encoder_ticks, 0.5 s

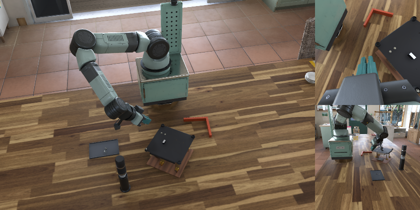R joints 79 70 64 116 -34 64 -110, 298 -130 159, -28 60 -75, 90 43 1, 6. Camera 1272 -223 1213, -71 11 -70, 18 98 -3
2949,2840,2771,3364,1660,2781,795,6

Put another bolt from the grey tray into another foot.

2956,2895,2797,3426,1782,2675,880,0
